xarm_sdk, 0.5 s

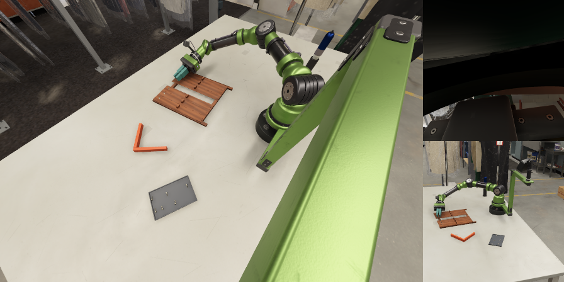R 553 28 33, 18 92 -33, -98 20 1, 10. Camera 19 448 528, 28 -38 -88, -80 -59 0
arm.set_servo_cartesian([552.6, 27.9, 32.6, 178.6, 70.5, -102.8])
arm.set_gripper_position(92)

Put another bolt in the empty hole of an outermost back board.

arm.set_servo_cartesian([536.6, 45.4, 54.3, 179.0, 67.9, -99.5])
arm.set_gripper_position(90)
